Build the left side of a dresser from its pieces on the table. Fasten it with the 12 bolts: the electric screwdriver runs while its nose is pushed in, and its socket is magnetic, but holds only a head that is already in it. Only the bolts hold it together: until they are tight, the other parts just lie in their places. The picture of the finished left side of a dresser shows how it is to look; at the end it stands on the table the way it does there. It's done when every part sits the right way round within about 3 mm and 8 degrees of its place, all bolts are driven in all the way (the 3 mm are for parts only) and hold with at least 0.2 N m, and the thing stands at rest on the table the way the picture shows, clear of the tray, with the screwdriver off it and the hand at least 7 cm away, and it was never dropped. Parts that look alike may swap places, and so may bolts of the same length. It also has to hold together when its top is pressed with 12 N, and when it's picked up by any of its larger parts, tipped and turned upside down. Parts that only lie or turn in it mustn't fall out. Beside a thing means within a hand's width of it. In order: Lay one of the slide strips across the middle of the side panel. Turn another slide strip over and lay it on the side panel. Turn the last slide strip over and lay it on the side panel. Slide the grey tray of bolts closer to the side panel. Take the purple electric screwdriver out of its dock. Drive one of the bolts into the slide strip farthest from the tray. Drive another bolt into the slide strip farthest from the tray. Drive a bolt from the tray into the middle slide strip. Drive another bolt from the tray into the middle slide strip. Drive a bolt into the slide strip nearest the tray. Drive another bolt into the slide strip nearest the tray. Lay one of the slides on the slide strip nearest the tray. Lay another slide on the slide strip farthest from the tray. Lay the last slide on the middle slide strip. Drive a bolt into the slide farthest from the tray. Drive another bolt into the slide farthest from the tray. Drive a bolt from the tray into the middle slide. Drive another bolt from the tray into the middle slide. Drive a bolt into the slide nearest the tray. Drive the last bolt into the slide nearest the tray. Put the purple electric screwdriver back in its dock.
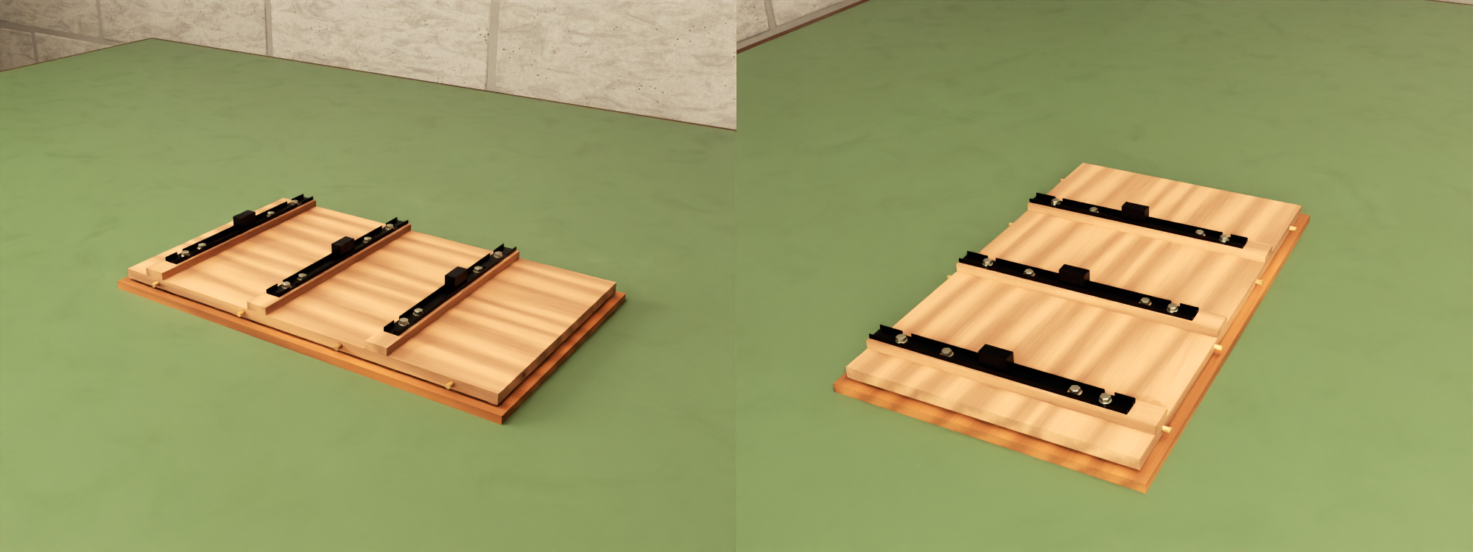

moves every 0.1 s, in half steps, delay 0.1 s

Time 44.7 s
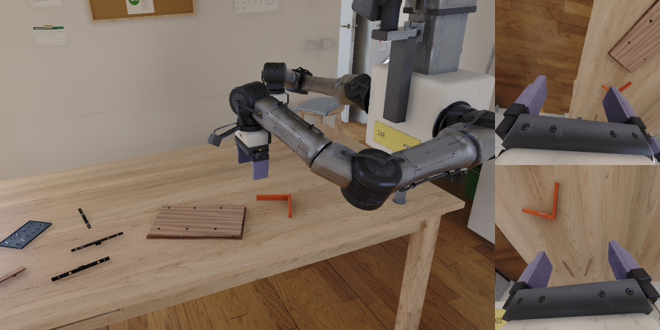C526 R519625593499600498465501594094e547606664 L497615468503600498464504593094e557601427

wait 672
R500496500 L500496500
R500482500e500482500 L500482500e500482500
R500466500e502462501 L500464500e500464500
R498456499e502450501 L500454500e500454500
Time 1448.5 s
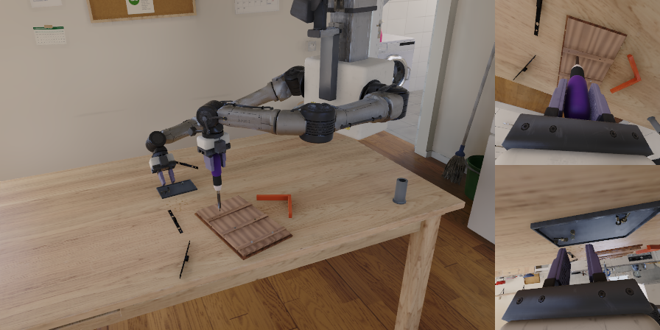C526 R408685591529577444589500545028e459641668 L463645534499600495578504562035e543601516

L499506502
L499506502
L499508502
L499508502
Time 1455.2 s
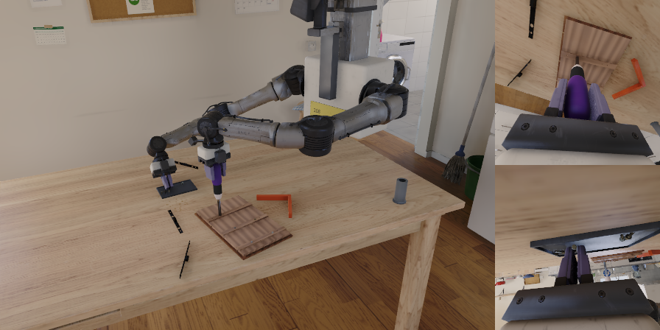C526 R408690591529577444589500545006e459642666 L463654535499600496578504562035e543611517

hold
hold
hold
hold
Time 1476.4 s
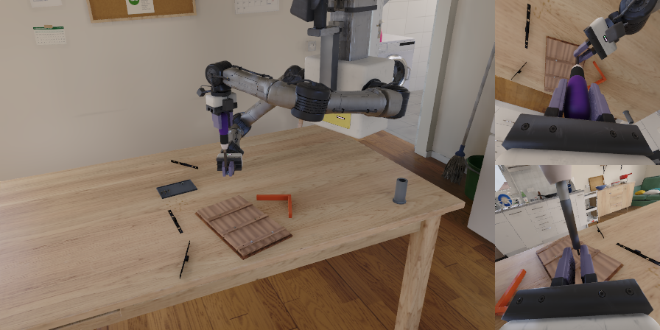C526 R471664565495498400400502505012e477664693 L469620564497600496578505562034e539587524

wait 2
L500498500
L500494500
L500486500
L500478500
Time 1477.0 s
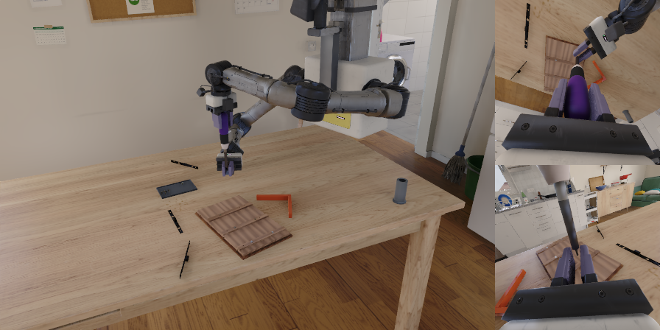C526 R471663565495498400400502505013e477664692 L470619564498600496578504562034e539586525

L504480495
L511492486
R500500503 L517512475
R501498508 L521538466e522518462
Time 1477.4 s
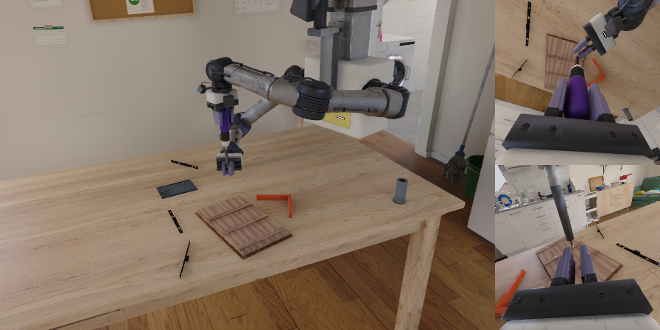C526 R471663565495498400400502505013e477664693 L472618562498600496578504562034e541586522

R501496521 L525558461
R502494537 L529568456
R502494547 L530570455
R502492550506500499500 L527566455
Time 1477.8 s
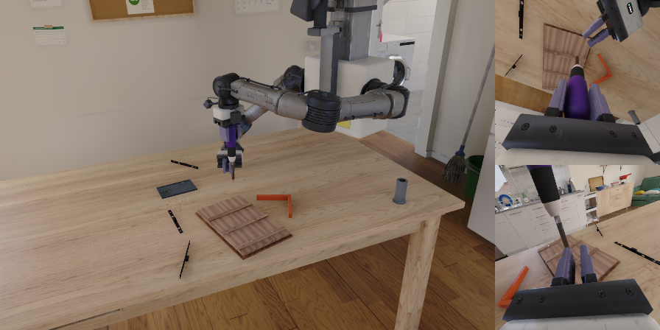C526 R471662572495498400400502505013e478662700 L478632553498600496578504562034e547594512

R504492546511500499533 L521558460
R502492537518500499500 L512548474e519522479
R502494527527500498500 L507534485
R499496517534500499500 L501518493
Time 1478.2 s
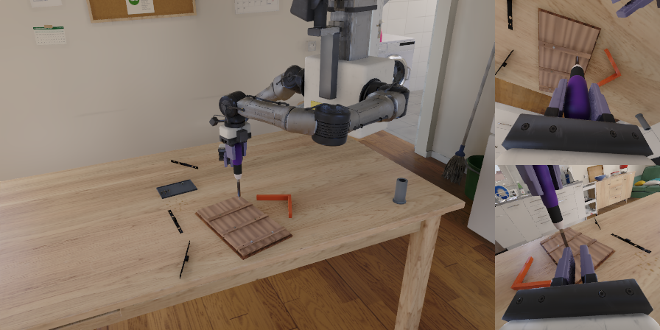C526 R472661581495511401400502505021e473649707 L481643547498600496578504562034e552600507

R499498512537500498500 L498508496
R500500510540500498500e448400485
R501500511540500498500
R499498514540500498500
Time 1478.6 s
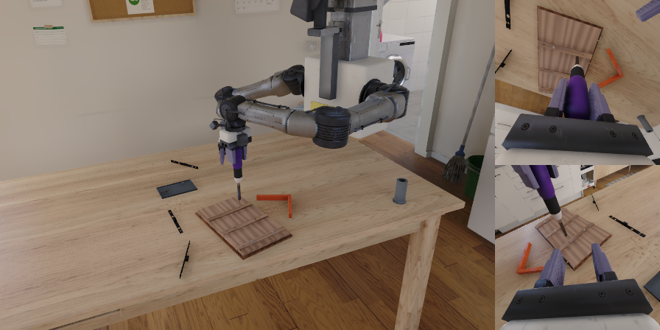C526 R472660584495539408400502506046e463629705 L481645546498600496578504562034e552601506

R500498513540498498500
R500500513540498498500
R501498511538498497500
R501498511538500497500
